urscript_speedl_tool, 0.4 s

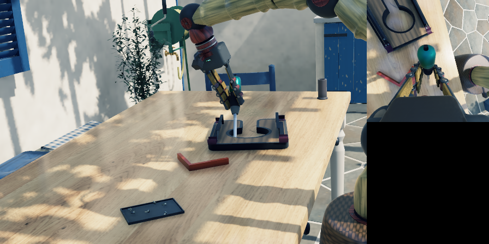R 124 379 1607, 38 92 9, 79 -27 -55, 30. Base. Camera 591, -2 26 96, 100 8 0

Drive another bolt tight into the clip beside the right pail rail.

speedl(in_tool([0.207, 0.050, 0.052, -0.18, 0.25, 0.63]), a=5)
rq_move(255)
set_base([0.000, 0.000, 0.000])
